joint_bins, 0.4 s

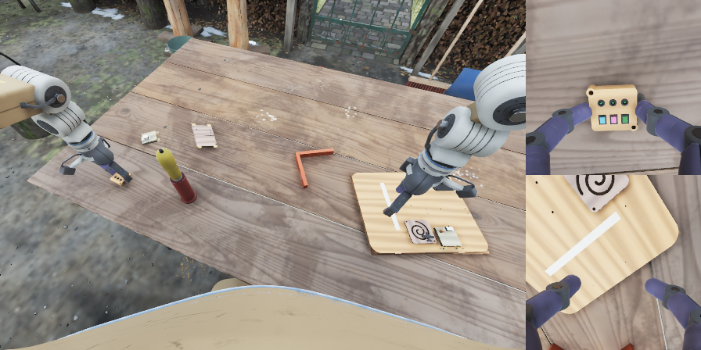R joints 108 47 -126 118 -64 -1 17, 336 -324 116, 0 0 -100, -77 64 0, 61, tips 0 -39 146, 0 39 147. L joints 83 38 -111 52 -65 11 -10, 458 438 35, 0 -1 -100, 45 89 -1, 39, tips 0 28 146, 0 -27 146. Torso joints 510. Base. Head 0 57. Camera 92 0 606, 54 0 -84, 0 -100 0

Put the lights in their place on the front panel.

129 128 128 128 127 129 128 124 128 128 128 128 128 128 175 142 118 166 99 136 143 48 128 128 128 128 128 128 127 128 128 128 128 128
